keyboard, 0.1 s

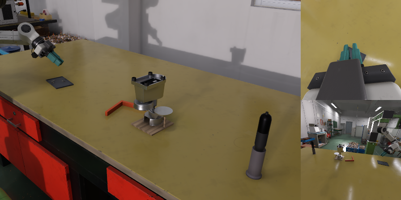R -459 458 1410, 74 64 -21, -28 0 -96, 11. Base. Camera 1346, 1 43 90, 100 -2 0

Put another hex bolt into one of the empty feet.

> f17 w1 x1
